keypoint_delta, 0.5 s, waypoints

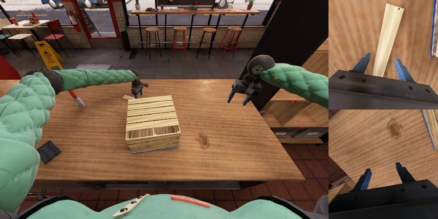R 399 458 462, -1 100 0, -97 -1 26, 70. L -222 704 771, -1 100 -1, -36 -1 -93, 70. Base. Head 0 48. Camera 1520, 0 75 66, 100 0 0

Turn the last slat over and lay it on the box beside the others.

R497500501498500499498499499 L499532500507501512497500488 B500500500 E500499
